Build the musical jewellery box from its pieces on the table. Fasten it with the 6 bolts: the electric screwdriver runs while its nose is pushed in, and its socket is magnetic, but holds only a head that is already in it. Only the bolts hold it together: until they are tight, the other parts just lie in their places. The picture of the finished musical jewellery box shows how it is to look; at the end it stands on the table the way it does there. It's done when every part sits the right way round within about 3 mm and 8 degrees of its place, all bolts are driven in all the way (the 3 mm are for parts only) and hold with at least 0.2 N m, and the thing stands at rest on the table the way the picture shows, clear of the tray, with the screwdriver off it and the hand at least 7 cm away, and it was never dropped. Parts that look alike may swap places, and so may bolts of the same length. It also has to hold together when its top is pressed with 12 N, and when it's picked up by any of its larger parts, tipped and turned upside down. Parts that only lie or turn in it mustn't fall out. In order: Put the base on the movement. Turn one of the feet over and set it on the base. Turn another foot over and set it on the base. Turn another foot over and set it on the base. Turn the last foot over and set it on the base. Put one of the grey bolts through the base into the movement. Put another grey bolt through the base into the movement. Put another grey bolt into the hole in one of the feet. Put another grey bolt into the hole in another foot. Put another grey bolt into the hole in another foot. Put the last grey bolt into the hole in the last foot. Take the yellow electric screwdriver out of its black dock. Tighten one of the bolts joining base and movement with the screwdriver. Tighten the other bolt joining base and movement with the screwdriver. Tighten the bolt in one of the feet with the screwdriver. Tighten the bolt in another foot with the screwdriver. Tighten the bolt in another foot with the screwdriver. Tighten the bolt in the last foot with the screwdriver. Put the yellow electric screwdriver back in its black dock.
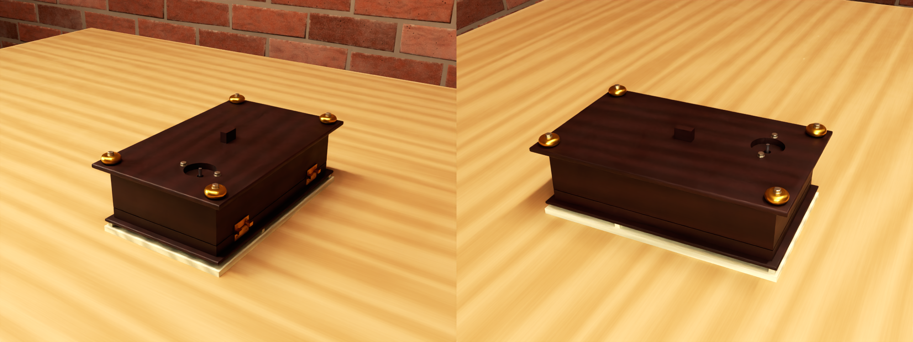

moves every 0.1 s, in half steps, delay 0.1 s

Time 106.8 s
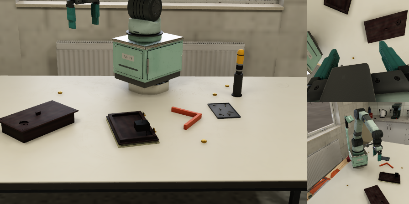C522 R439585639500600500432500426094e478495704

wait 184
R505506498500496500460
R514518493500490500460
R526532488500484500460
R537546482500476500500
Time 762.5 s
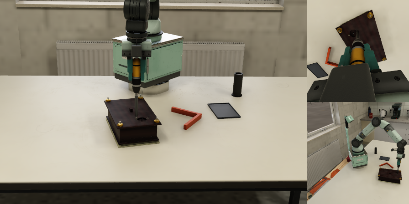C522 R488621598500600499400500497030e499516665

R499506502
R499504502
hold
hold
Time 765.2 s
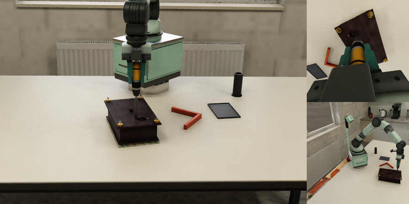C522 R488623598500600499400500497030e498517664

hold
hold
R499510502
hold
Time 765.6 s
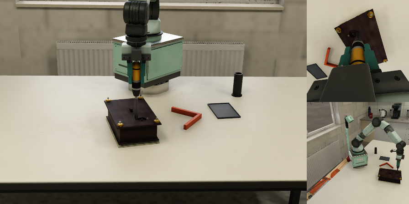C522 R488624598500600499400500497030e498517664

hold
hold
R500510500
hold
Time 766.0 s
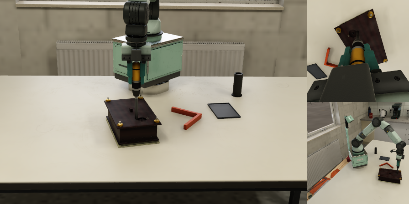C522 R488624598500600499400500497030e498517664

hold
hold
R499508502
hold
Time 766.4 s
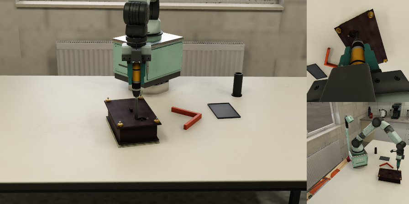C522 R488624598500600499400500497030e498517664

hold
hold
R499510502
hold
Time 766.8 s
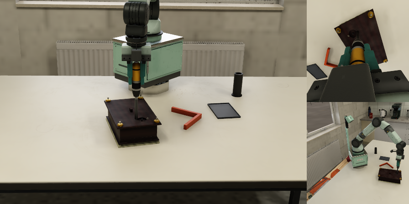C522 R488624598500600499400500497030e498517664

R499510502
hold
R499510502
hold
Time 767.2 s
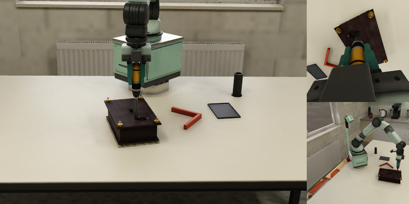C522 R488624598500600499400500497030e498517664

R499510502
hold
hold
R499510502
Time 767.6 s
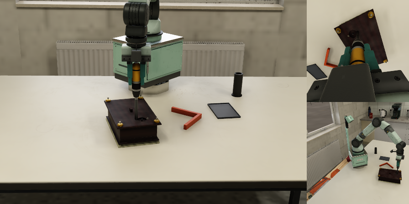C522 R488625598500600499400500497030e498518664

hold
R499510502
hold
R499510502
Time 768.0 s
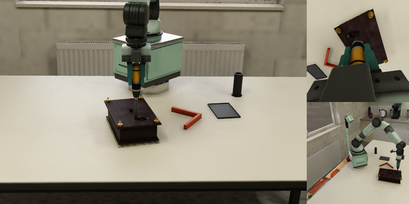C522 R488625598500600499400500497030e498518664

hold
R499510502
hold
R499510502
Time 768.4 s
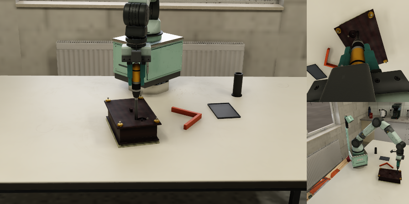C522 R488625598500600499400500497030e498518663

hold
R499510502
hold
R499510502
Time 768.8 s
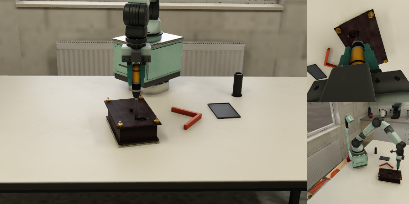C522 R488625598500600499400500497030e498518663

hold
R499510502
hold
R499510502
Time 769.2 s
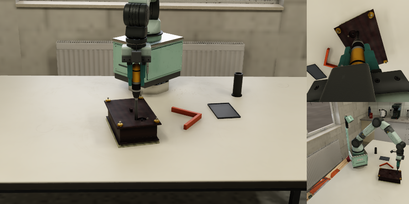C522 R488625598500600499400500496030e498518663

hold
hold
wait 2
R499500502
R499484502
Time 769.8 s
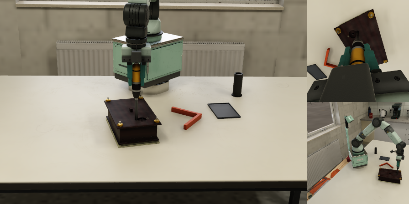C522 R488625598500600499400500497030e498518663

R507468499
R524452492
R546448482
R564456473
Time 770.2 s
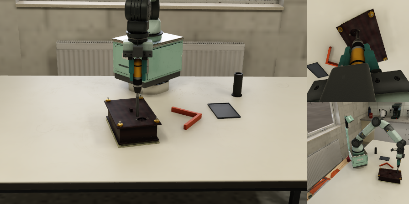C522 R490619598500600499400500497030e499516666

R572468470
R564482473
R543498480
R518516491
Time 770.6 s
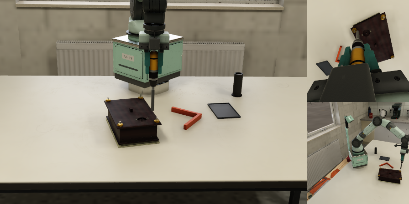C522 R503613592500600499400500497030e506517665

R505518498
R500510500
hold
hold
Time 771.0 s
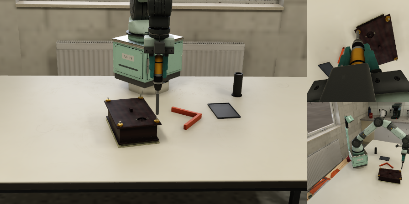C522 R506615591500600499400500497030e507519664

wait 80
R501500503
R501510507
R500518513
R500520513
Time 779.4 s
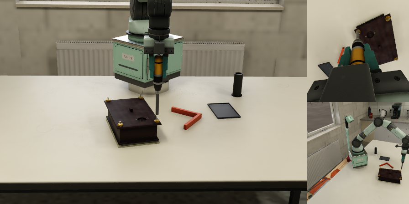C522 R506616592500600499400500497030e507519664

R499516511
R500510504
R499506502
R499504502
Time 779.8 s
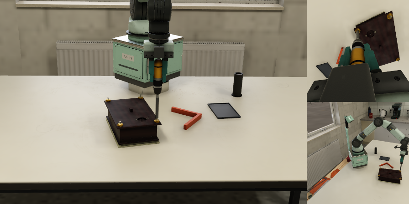C522 R506620594500600499400500497030e507519664

R499506502
R499510502
R499512502
hold
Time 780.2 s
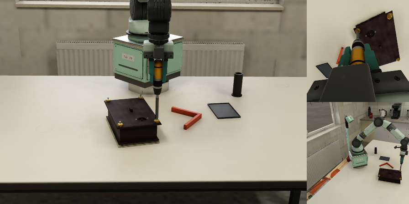C522 R506620594500600499400500497030e507519664

hold
hold
R500504500
R500502500
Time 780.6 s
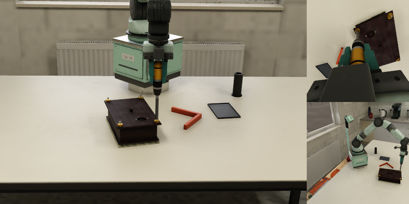C522 R505621594500600499400500497030e507519664

R500500500
hold
hold
hold
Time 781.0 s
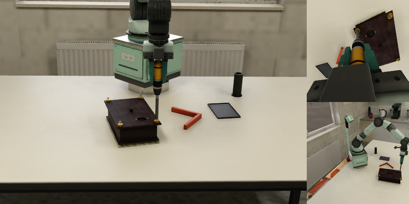C522 R505621594500600499400500497030e507519664

hold
hold
hold
hold
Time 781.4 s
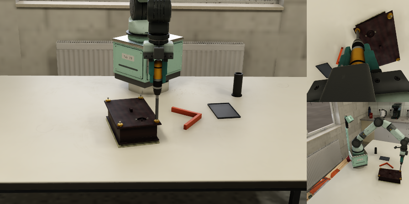C522 R505621594500600499400500497030e507519664

hold
hold
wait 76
R500504500
R500508500
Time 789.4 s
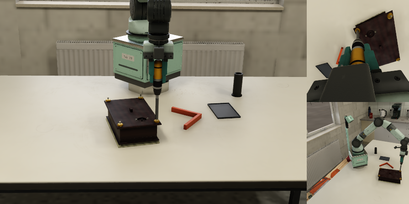C522 R505621594500600499400500497030e507519664

hold
R500508500
R499508502
R499510502
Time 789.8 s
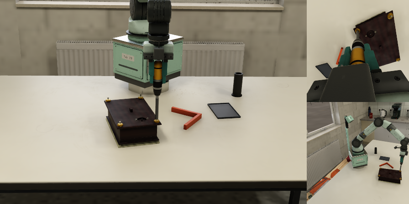C522 R505621594500600499400500497030e507519663

hold
R500508500
R500510500
hold
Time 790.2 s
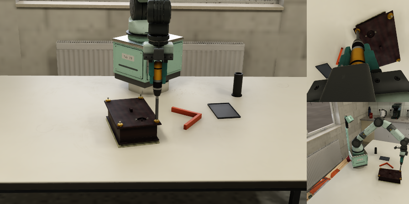C522 R505622594500600499400500497030e507519663

hold
R500510500
hold
hold
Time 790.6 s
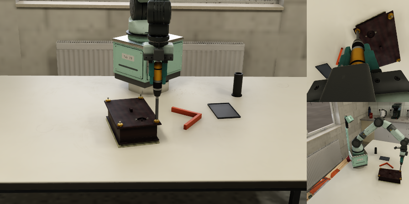C522 R505622594500600499400500497030e507519663

hold
R499510502
hold
hold
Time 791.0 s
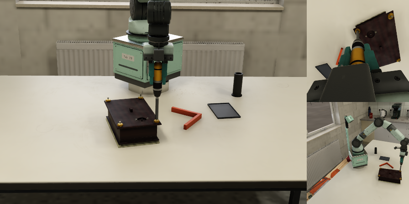C522 R505622594500600499400500497030e507519663

hold
hold
hold
Re491502496
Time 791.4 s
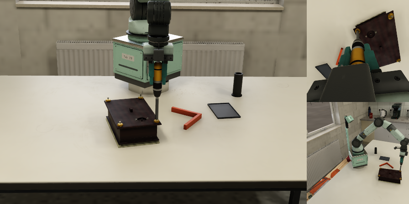C522 R505622594500600499400500497030e507519663

hold
R500508500
R500510500
hold
